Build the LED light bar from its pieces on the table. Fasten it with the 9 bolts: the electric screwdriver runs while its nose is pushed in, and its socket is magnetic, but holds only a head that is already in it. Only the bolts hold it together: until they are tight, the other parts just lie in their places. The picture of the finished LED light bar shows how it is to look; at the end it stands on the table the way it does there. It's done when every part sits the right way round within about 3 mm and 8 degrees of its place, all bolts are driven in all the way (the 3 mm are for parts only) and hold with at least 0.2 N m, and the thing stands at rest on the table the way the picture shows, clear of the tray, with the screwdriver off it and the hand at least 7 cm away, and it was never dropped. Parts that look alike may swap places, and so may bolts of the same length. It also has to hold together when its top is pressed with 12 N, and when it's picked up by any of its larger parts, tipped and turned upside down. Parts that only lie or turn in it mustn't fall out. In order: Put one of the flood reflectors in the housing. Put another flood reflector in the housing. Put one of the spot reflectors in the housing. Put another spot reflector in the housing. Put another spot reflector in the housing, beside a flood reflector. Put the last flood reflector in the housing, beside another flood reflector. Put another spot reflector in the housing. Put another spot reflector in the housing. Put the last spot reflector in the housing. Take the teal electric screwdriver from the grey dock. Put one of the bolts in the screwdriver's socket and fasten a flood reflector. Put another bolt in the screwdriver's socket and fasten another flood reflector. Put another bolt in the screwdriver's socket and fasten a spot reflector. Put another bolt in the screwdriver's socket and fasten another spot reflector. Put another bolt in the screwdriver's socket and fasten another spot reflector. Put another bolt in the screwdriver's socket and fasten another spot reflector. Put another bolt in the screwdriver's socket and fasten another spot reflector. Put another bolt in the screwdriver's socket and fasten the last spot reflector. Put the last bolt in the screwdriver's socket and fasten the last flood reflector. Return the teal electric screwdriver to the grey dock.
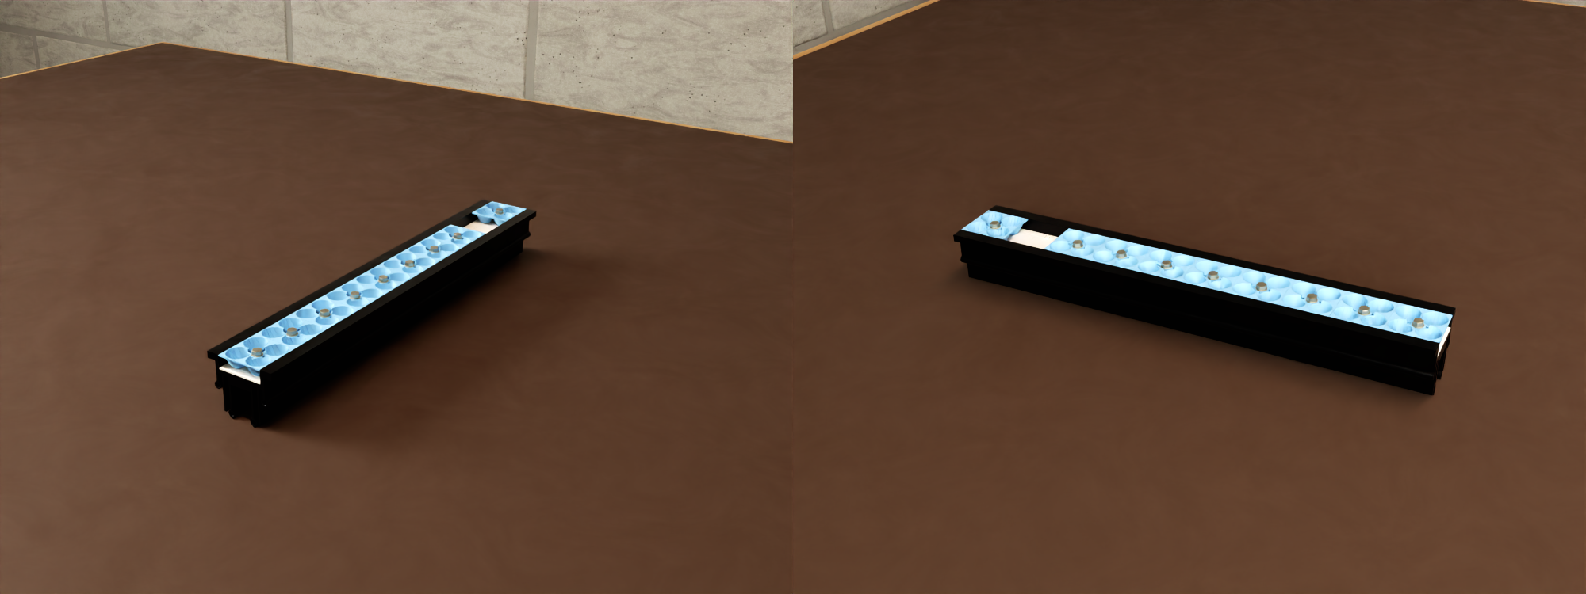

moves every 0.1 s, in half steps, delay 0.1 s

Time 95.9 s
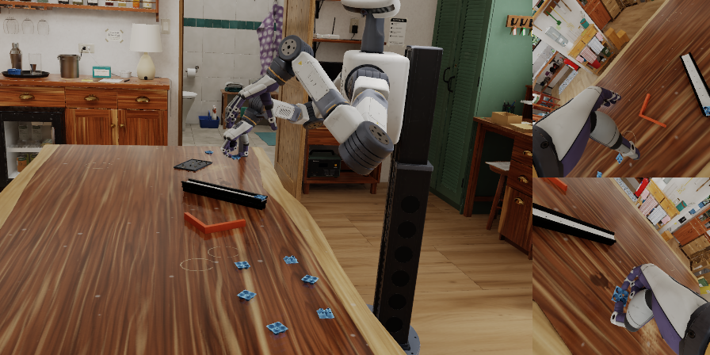C516 R477623736501600500412501453014t517527606i518567607m506544565r490542558l478541552e551592808 L495566611500600500600500491096t515512623i521394624m504394625r487393622l472396602e561566556

R441500407498468501500
R441502407498468501500
R443504410500468500500
R445506412500468500500
R448512419498470501500
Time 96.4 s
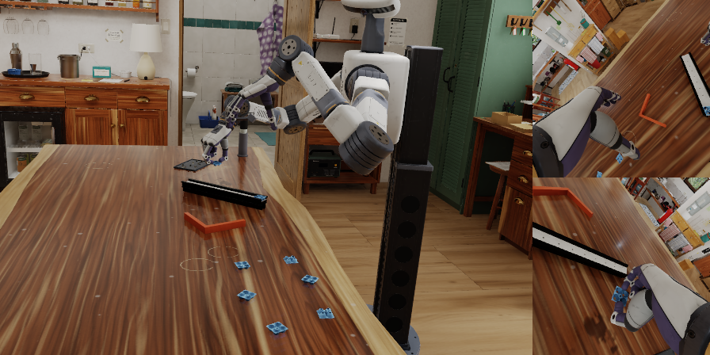C516 R460623709502600500432501427014t517527606i518567607m506544565r490542558l478541552e527592784 L495566611500600500600500491096t515512623i521394624m504394625r487393622l472396602e561566556

R451520424498474501500
R458532437500478503500
R467538450500482503500
R477530467498488501500
R486518483500492500500
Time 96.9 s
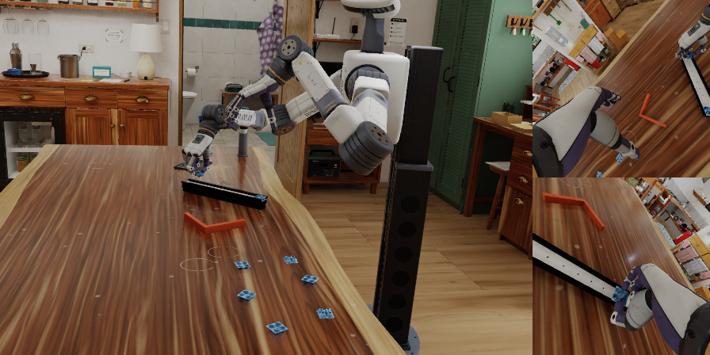C516 R449629693501600500447500415014t517527606i518567607m506544565r490542558l478541552e519591770 L495567611500600500600500491096t515512623i521394624m504394625r487393622l472396602e561566556

R493508493
hold
hold
hold
hold
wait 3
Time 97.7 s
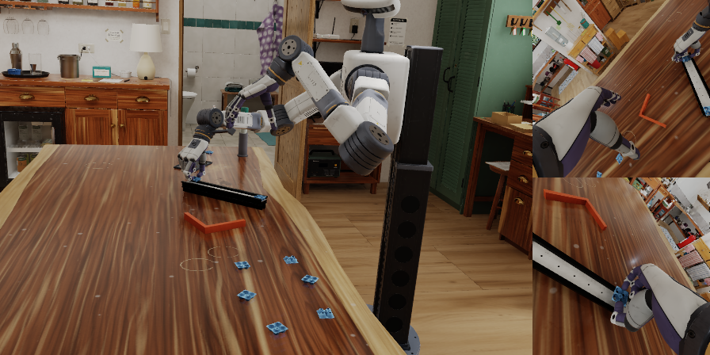C516 R448631691501600500450500413014t517527606i518567607m506544565r490542558l478541552e518590767 L495566611500600500600500491096t515512623i521394624m504394625r487393622l472396602e561567556

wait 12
R502502503498500497500
R505504507494500492500
R506504508492500489500
R506504508494500487500
R503506505496500491500
R502508503
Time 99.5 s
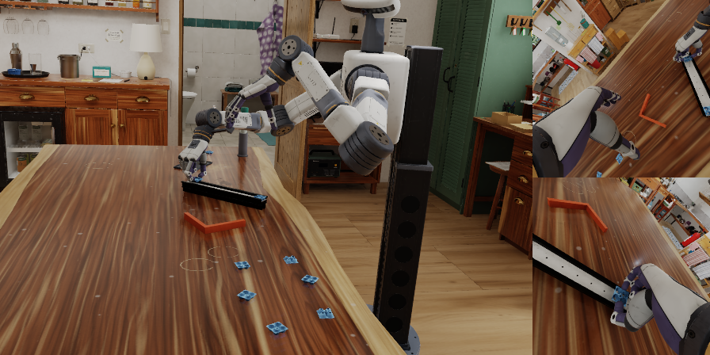C516 R449632692508600495450500413014t517527606i518567607m506544565r490542558l478541552e518591767 L495566611500600500600500491096t515512623i521394624m504394625r487393622l472396602e561567556

hold
R501504502
R502504499
R502506499
R502508499t499503499
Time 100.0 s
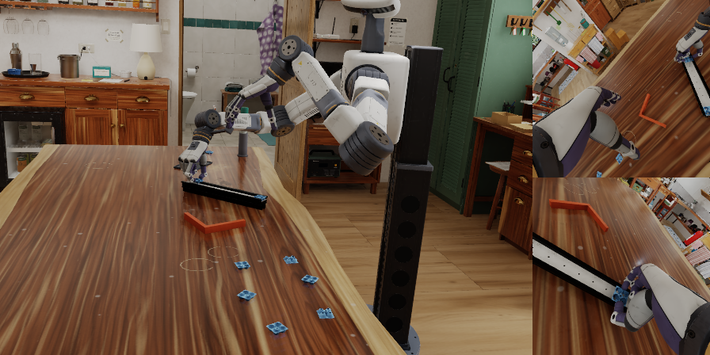C516 R449633692510599494450500413013t517527606i518567607m506544565r490542558l478541552e519591767 L495566611500600500600500491096t515512623i521394624m504394625r487393622l472396602e561567556

hold
R500506500
R500500500t500503499
hold
hold
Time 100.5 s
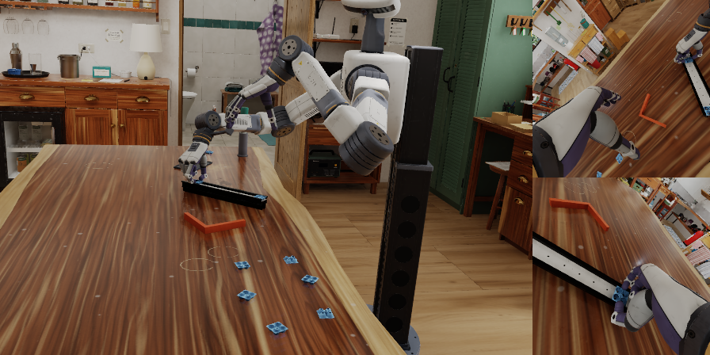C516 R450634692510599494450500413013t517527606i518567607m506544565r490542558l478541552e519592767 L495566611500600500600500491096t515512623i521394624m504394625r487393622l472396602e561567556

hold
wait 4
Rt500501500i500498500
Rt500499500i500501500
Rt500497501i500503500
Rt500496500i500504499
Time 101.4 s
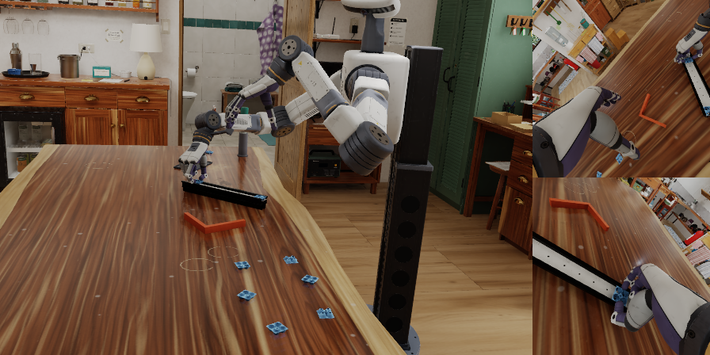C516 R450634692510599494450500413014t517527606i518567608m506544565r490542558l478541552e519592767 L495566611500600500600500491096t515512623i521394624m504394625r487393622l472396602e561567556

Ri500503500
Rt500497500m500500501r500500501l500500501
Rm500499504r500498503
Rt499497500i499502500m500500506r500499505l501497503
Rt499497500i499503500m500500506r500500504l501498504
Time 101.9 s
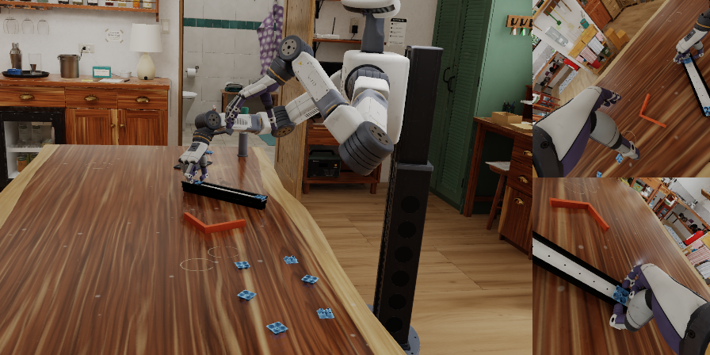C516 R450634692510599494450500413020t517523607i518571607m506544568r490541560l478541553e519592767 L495566611500600500600500491096t515512623i521394624m504394625r487393622l472396602e561567556

Rm500500505r500500504l500499503
Rt500498500r500500502l500500502
Rt500498500i500502500r500500502l500500502
Rr500500502
Rl501500502
Rr500499501
hold
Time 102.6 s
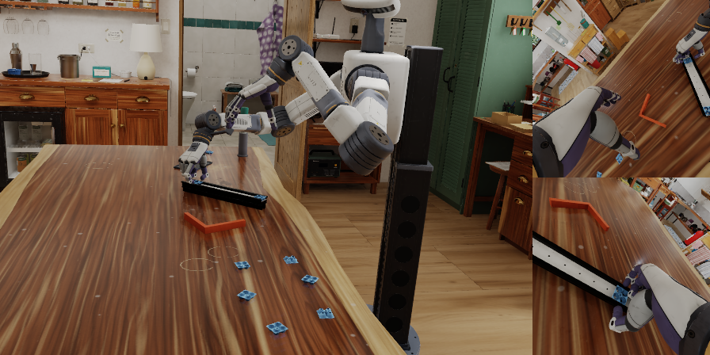C516 R450634692510599494450500413026t516519606i517576607m506544574r490541566l479539559e519592767 L495566611500600500600500491096t515512623i521394624m504394625r487393622l472396602e561567556

R500498503l500500501
R500494503
R498486501
R500480500
R502474499
R502470499
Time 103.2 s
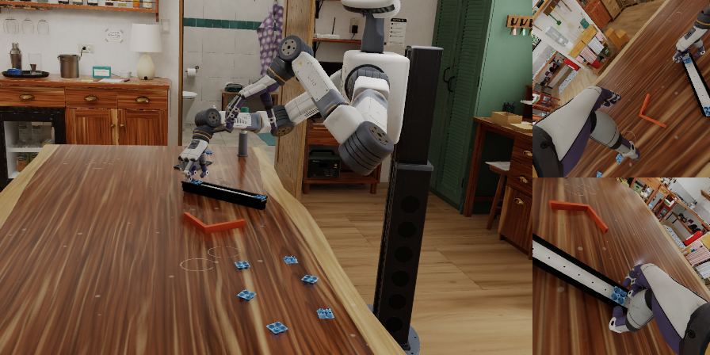C516 R449631692510599494450500413026t516519606i517576607m506544574r490540566l479539560e518591768 L495567611500600500600500491096t515512623i521394624m504394625r487393622l472396602e561567556

R500476500
hold
R500498500
hold
hold
hold
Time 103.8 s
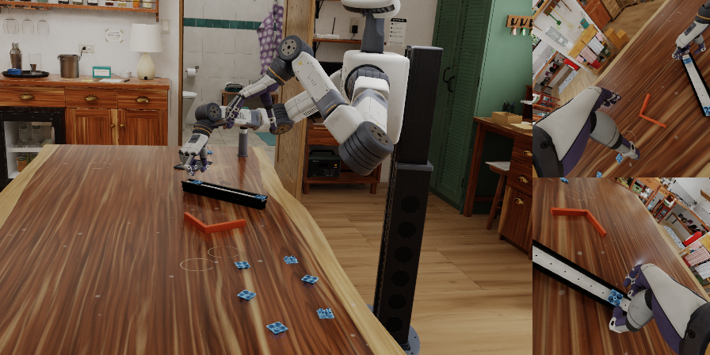C516 R450627692510599494451500413026t516519606i517576607m506544574r490540566l479539560e518589768 L495566611500600500600500491096t515512623i521394624m504394625r487393622l472396602e561567556

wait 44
Li499500500m500510500r500504501
Li497500500m500534493r500524499l501512505
Li495500500m501555471r501558481l505543504
Li495500500m502550457r502561455l507563481
Lm502529460r503540449l506551455
Lm501509478l502524457
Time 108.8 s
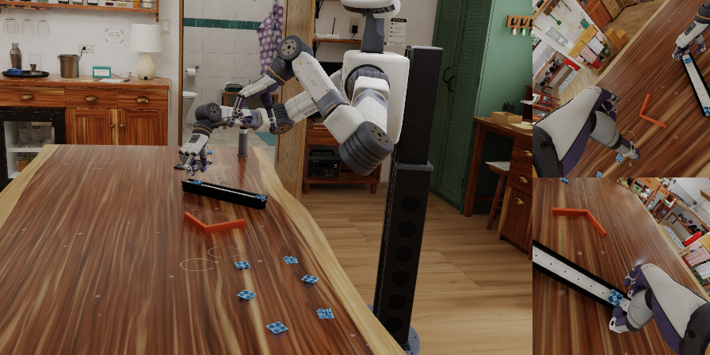C516 R450627692510599494451500413026t516519606i517576607m506544574r490540566l479539560e518589768 L495566611500600500600500491073t515512623i516395624m505452592r489456593l477450598e561567556

Lr501501487l500502476
Lm500500495l501500494
Lm500500496r500500496l501500496
hold
hold
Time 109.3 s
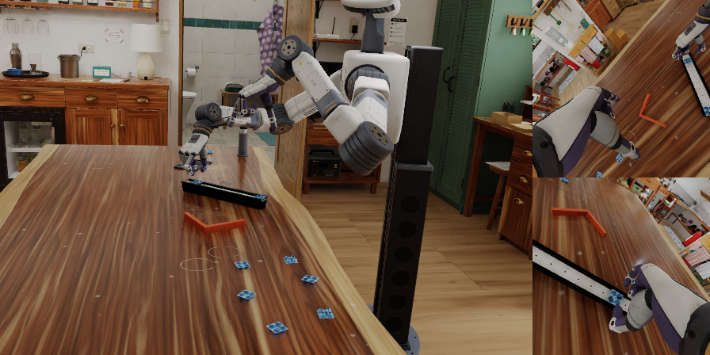C516 R450627692510599494451500413026t516519606i517576607m506544574r490540566l479539560e518589768 L495566611500600500600500491072t515512623i515395624m506456575r490460568l479462561e561567556

hold
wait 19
R503498505500502500500 L500502497t500491502i500515502
R507492517500506503500 L501506494t500488501i500517498
R512482538496512505500 L502512489t500489501i500515496
R521470564496518508500 L506522481t500490498i500512485
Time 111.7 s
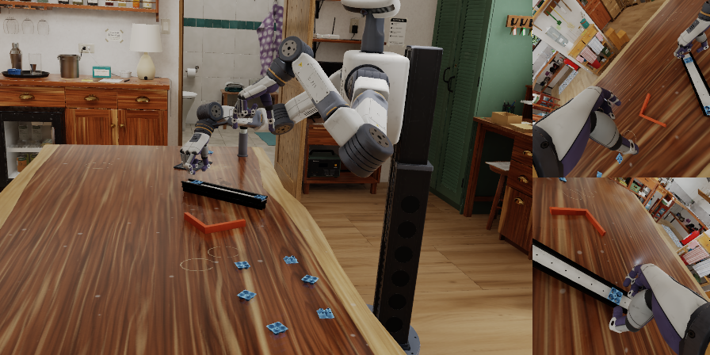C516 R450626694508599494448499415026t516519606i517576607m506544574r490540566l479539560e519590770 L495567610500600500600500491054t515503625i515410624m506456574r490460566l479461560e561568556

R534464582495524511500 L506532471t500490493i501512485e526556519
R549462583495526511500 L508542463t500488486i501510488e544552517
R563464578495528511500 L507548455t501489484i501503495
R566464576496528512500 L510552451t501491490i500499500
R565464574498526511500 L510552451t500493498i501506498m500500498r500499499l500499499
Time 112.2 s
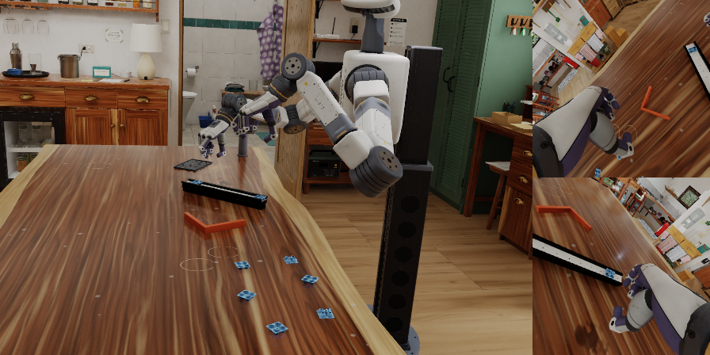C516 R462617714496599489431490429026t516519606i517576607m506544574r490540566l479539560e533593791 L497577601500600500600500491031t516486610i516424608m506456574r490460566l479461560e569582561

R568462574498526511500 L511554453t500489500i502513496m500500497r500500497l500500497
R569460576498526511500 L512554455t500487498i502516494m500500497l501500497
R565460574498526511500 L512556455t500491497i501508498m500500497r500500497l501500497
R557462573500526510500 L512554455t500506497i498490503m500500502r500500502l500500502
R544464572500524510500 L512552455t500510499m500500502r500500502l500500502
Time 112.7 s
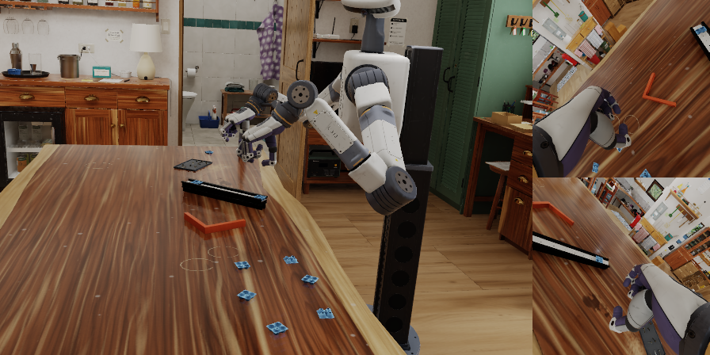C516 R479606736481598490416479449026t516519606i517576607m506544574r490540566l479539560e558589814 L500593587500600500600500491012t516473607i518435605m506456571r490460563l479461557e585598572

R528464574500522510500 L512548455i498489503
R512464572501522509500 L511550453m500500502r500499501l500500501
R498466570501522509500 L512552452
R486468569503522510500 L511554450
R479468571504522509500 L511554450
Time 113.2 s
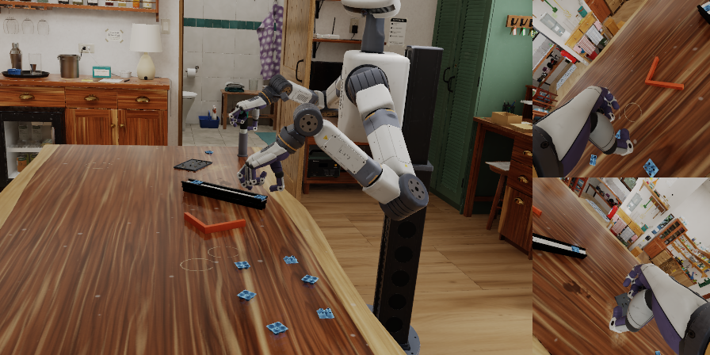C516 R482597753472596495411472465026t516519606i517576607m506544574r490540566l479539560e570580823 L503605576500600500600500491026t516482607i516425608m506456574r490460566l479461559e592602578

R476468573504522509500 L511552453
R476466573504522509500 L513552456
R478466572503520510500 L511552457
R478466572501520509500 L510550459
R478466569504522509500 L510548459
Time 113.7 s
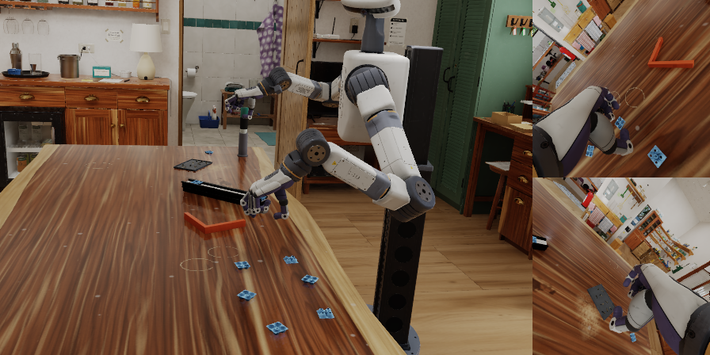C516 R476588772464593504408465481026t516519606i517576607m506544574r490540566l479539560e577571828 L506618565500600500600500491026t516482607i516425608m506456574r490460566l479461559e599604583

R477466568504522509500 L508544460
R477464568504522509500 L509540461
R477464571504520509500 L507536465
R478468569503520510500 L505532469
R481474563501518509500e506484505 L503526476
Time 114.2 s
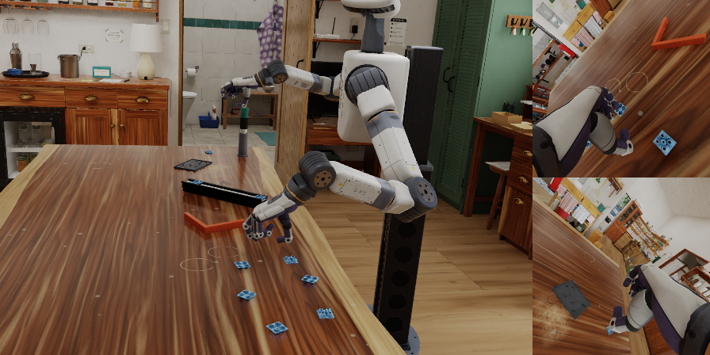C516 R469578792457589514410457499026t516519606i517576607m506544574r490540566l479539560e580564830 L508630554500600500600500491026t516482607i516425608m506456574r490460566l479461559e600605585

R486482542502514506500 L502516486
R490488524502508503500 L501508492
hold
L502500499500498500500
hold
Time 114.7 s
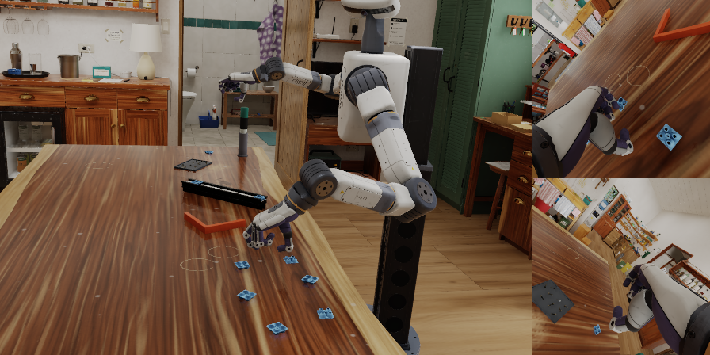C516 R467576798456588518411454505026t516519606i517576607m506544574r490540566l479539560e580563830 L509632552500600500600500491026t516482607i516425608m506456574r490460566l479461559e600606585

L500500500
hold
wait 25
L501500502t501493500i501507500
L505502504506496501500t501488500i501512500
L514506510516492501500i501512500
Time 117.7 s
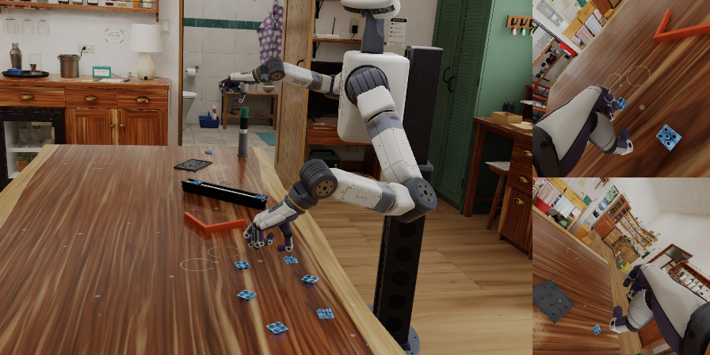C516 R467576798456588518411454505026t516519606i517576607m506544574r490540566l479539560e580564830 L509632552500600500600500492022t517479607i517428608m506456574r490460566l479461559e600606585

L526510519530484504500i501505500
L536514526541476503500i500504500
L545514532548472502500t500502500i500502499
L546514534551470503500t500500498i501509497m500500498r500500498l500500498
L545516532550472504500t501491495i503515493m500500497r500500497
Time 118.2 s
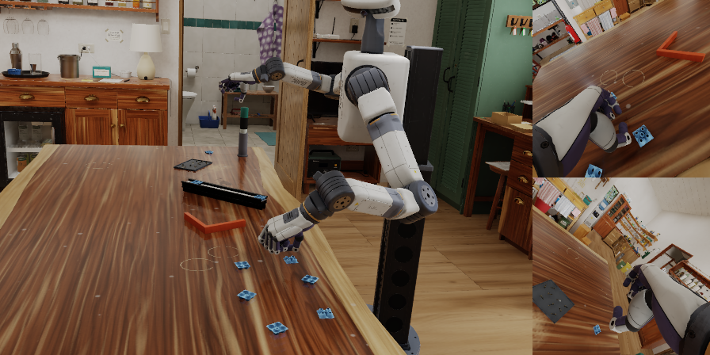C516 R467576798456588518411454505026t516519606i517576607m506544574r490540566l479539560e580564830 L518635560493593535599502514008t517471606i518438607m506457574r490459565l479461559e605611595

L539520527541478503500t501485492i503517491m500500497l501500497
L524524517524486503500t502487495i502510495m500500497r500500497l501499497
L510524507510494500500t500504504i498489506m500500503r499500502l500500502
L501516502l500500502
L500510500502500499500l500501502
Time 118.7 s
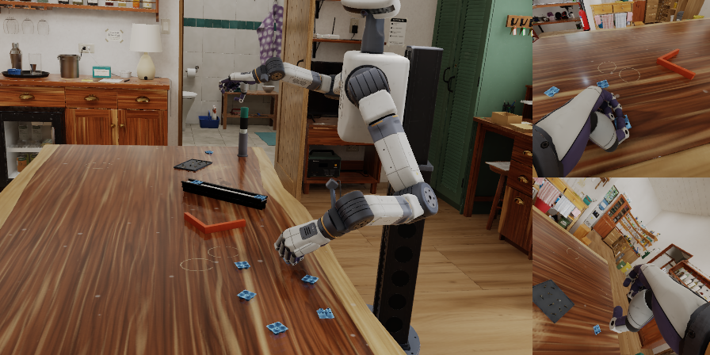C516 R467576798456588518411454505026t516519606i517576607m506544574r490540566l479539560e580564830 L523640565486584552597500525000t518462604i520446605m506457572r490460563l479461557e608613603

Lr500500502l500500501
Li499499500l500500501
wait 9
L500502500
L497504500
L497506502
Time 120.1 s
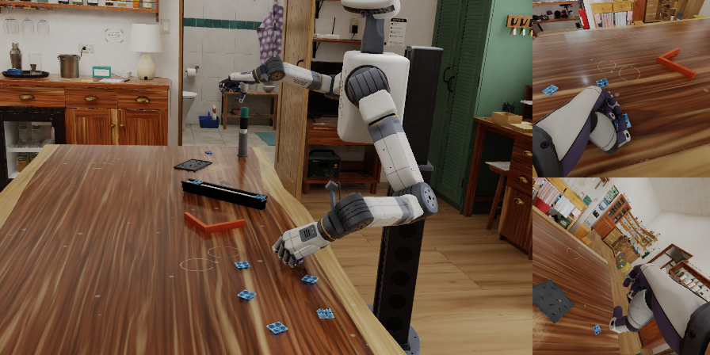C516 R467576798456588518411454505026t516519606i517576607m506544574r490540566l479539560e580564830 L523641565487584553597499525004t518467606i518439608m506456575r490460566l478461559e608613603

L498506501
L500506500
L500508500
L498508501
L498510501
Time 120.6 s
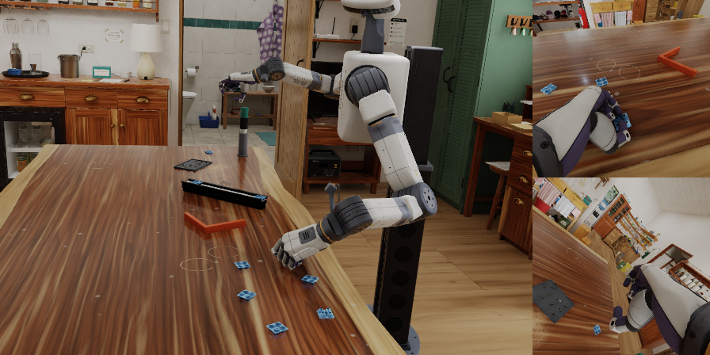C516 R467576798456588518411454505026t516519606i517576607m506544574r490540566l479539560e580564830 L523642565487584553597499525004t518467606i518439608m506456575r490460566l478461559e607614603

L499510498
L500498500t499500500
hold
Lt498500501
hold
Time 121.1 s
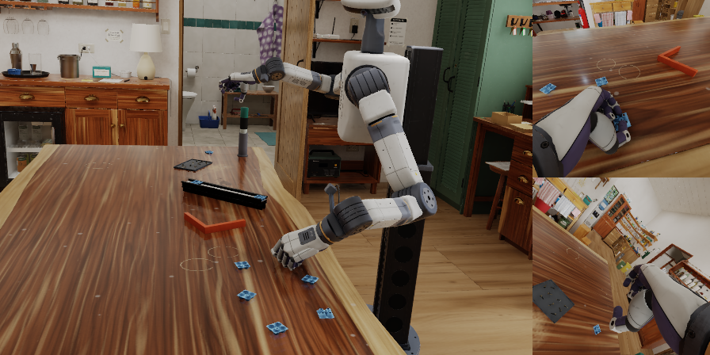C516 R467576798456588518411454505026t516519606i517576607m506544574r490540566l479539560e580564830 L523643565487584553597499525004t518467606i518439608m506456575r490460566l478461559e607614603

L500500500
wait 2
Lt500501500
L500502500
L499504498t500500499
Lt500497499i500502499m500500499r500500499l501500499
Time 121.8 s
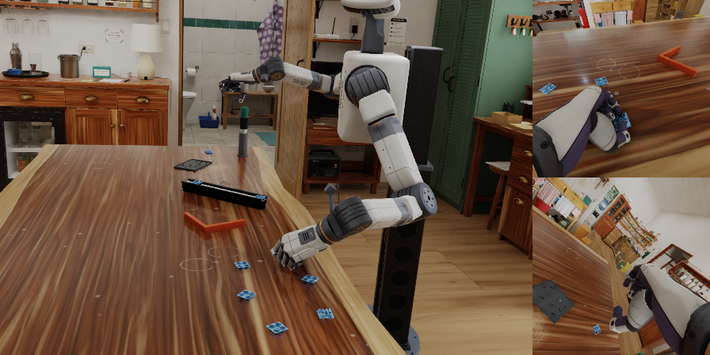C516 R467576798456588518411454505026t516519606i517576607m506544574r490540566l479539560e580564830 L523643565487584553597499525004t518467606i518439608m506456575r490460566l478461559e607614603

Lt500495498i501505498m500500497r500500497l501500497
L500502500t500494498i501506498
L500504500t500495498m500500497r500500497
Lt500496499m500500497r500500497l501500497
Lm500500497
Lm500500497r500500497
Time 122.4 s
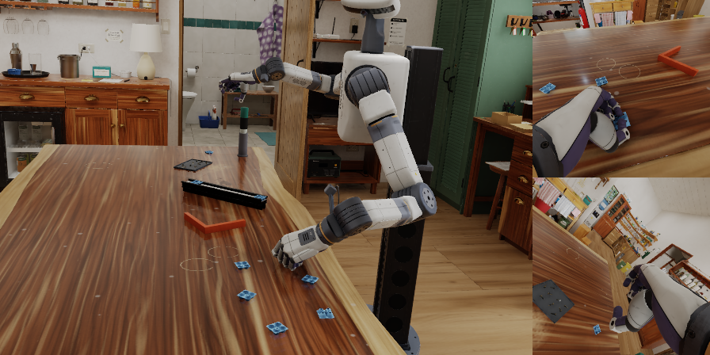C516 R467576798456588518411454505026t516519606i517576607m506544574r490540566l479539560e580564830 L523643565487584553597500525000t518463605i519443606m506456571r490460562l479461556e607614603

Li501503499m500500497r500500497l500500498
Lt500496499i501504499m500500497l500500498
Lt500495498m500500497r500499497l500499498
Lm500500497
L498506501i500504498l500499499
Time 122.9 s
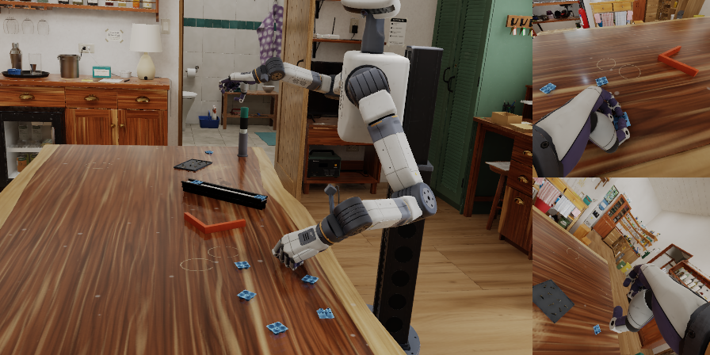C516 R467576798456588518411454505026t516519606i517576607m506544574r490540566l479539560e580564830 L523643565486584553597500526000t519463605i519443607m506456565r490460558l479460552e607614603

Lm500499498r500499499l500499499
L500504500
Lr499499499l500499499
L500504500500500500500r499499499
hold
Lr500499499
Le524480483
hold
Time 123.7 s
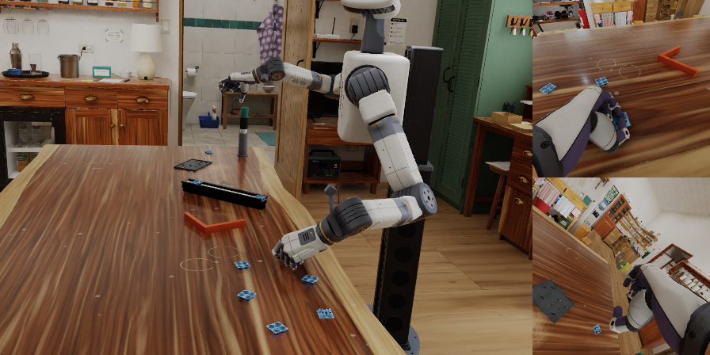C516 R467576798456588518411454505026t516519606i517576607m506544574r490540566l479539560e580564830 L523643565486584552597500526000t518463605i519443606m506455563r490458556l478459551e607614603

Li501504499r500499500
L500500500t499496499i500503499
L497496500t499497499
L497492500
L498490501497504500500m500500501r500500501l500500501
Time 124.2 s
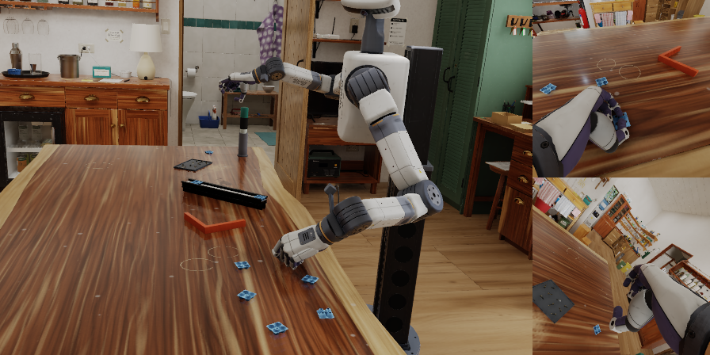C516 R467576798456588518411454505026t516519606i517576607m506544574r490540566l479539560e580564830 L522642565487584553597500526000t518463606i519443607m506455563r490457556l478459551e610611601

L501492502489514498500
L500494503478522496500r500501501
L498496501475526496500m500500501r500501501l501500501
L498496501475528496500
L500496503474528499500m500500502r500500501
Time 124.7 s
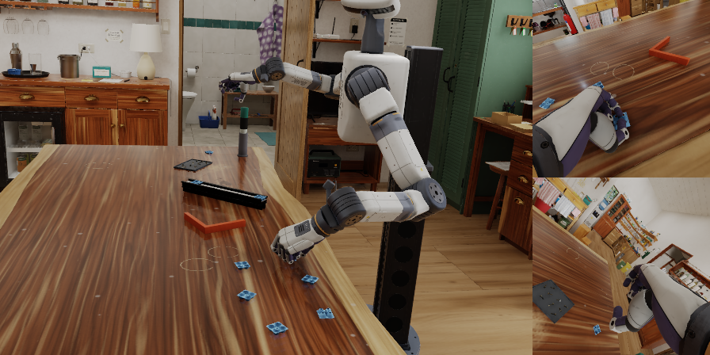C516 R467576798456588518411454505026t516519606i517576607m506544574r490540566l479539560e580564830 L523641565498592539600499507000t518463606i519443607m506455564r490458557l478459552e611608595

L500496503474526501500i500502499l500501501
L500498503474526501500
L500498503474528501500
L501498502475528503500
L501496502475526506500
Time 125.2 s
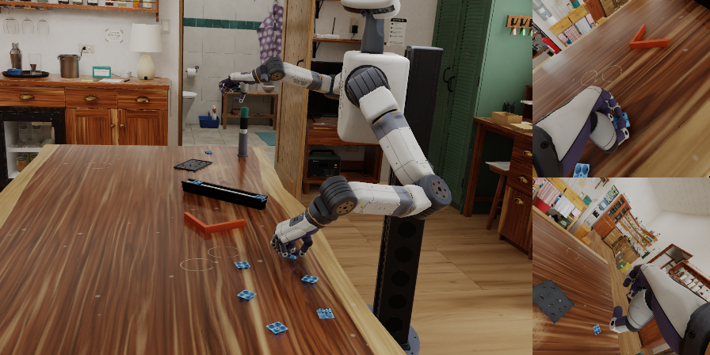C516 R467576798456588518411454505026t516519606i517576607m506544574r490540566l479539560e580564830 L523640565503598518599499485000t518463606i519443607m506456566r490458558l478460553e612605593

L501498502476526507500
L501498502476526507500
L501498502476528507500
L501498504475528510500
L502498503477526512500
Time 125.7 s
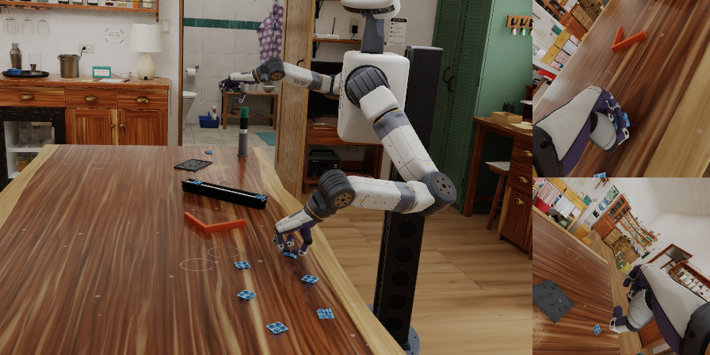C516 R467576798456588518411454505026t516519606i517576607m506544574r490540566l479539560e580564830 L523640564497600493591500459000t518463606i519443607m506456566r490458558l478460553e615603592

L502498503479526512500
L503498500478526513500t501498499
L503498500478528513500
L503498500479528515500
L503500500482526516500
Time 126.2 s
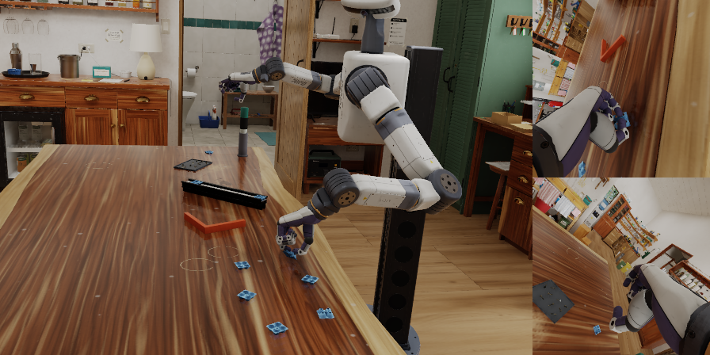C516 R467576798456588518411454505026t516519606i517576607m506544574r490540566l479539560e580564830 L523639564484596477580500440000t518463606i519443607m506456566r490458558l478460553e619602594

L504500502481526518500r500500501
L502500503481528518500
L501500502482528520500
L503502500484526519500
L504502499485526520500
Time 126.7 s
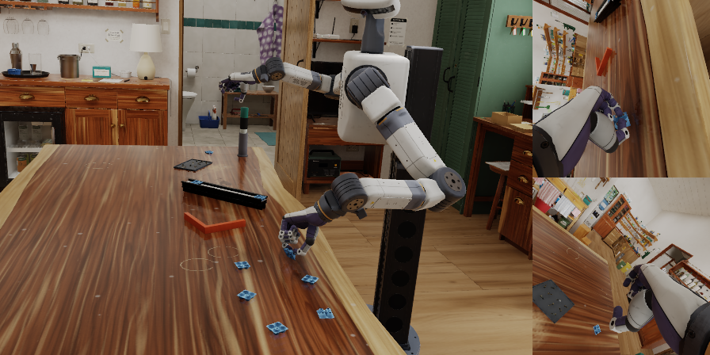C516 R467576798456588518411454505026t516519606i517576607m506544574r490540566l479539560e580564830 L523639564460586468562500421000t518463606i519443607m506456566r490458559l478460553e623602599

L504502499485528520500
L502502499486528522500
L502502499487526524500
L500502497490526524500
L502502499490528524500
